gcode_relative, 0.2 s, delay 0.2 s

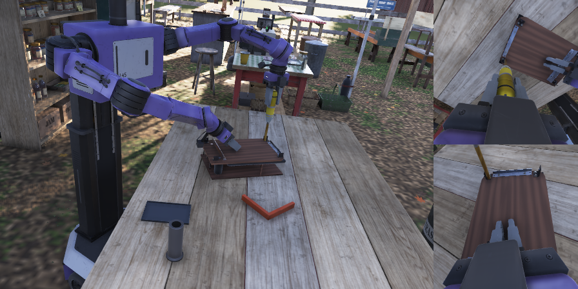R 489 196 92, 37 65 -66, 87 -50 0, 14. L 548 361 258, 1 0 -100, -48 -88 0, 34. Base. Camera 1014 -883 685, -44 78 -45, 84 53 10

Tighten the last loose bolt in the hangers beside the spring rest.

T2 G91 G1 X0.5 Y0.0 Z6.1 A0.0 B0.0 C0.0 S0.4
